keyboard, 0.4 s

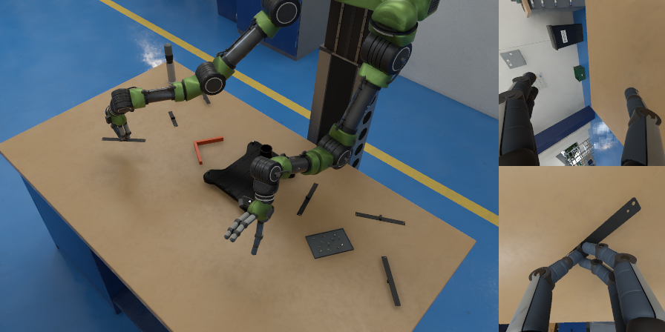R -512 1253 1399, 0 100 0, 76 0 -66, 0, tips 0 -7 145, 12 9 146, -12 1 144. L 0 1138 792, -45 47 -76, 49 84 23, 126, tips 0 75 145, 12 -74 147, -12 -74 147. Base. Camera 1330, 1 71 70, 100 -2 0

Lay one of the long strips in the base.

R> d29 r1 s8 q3
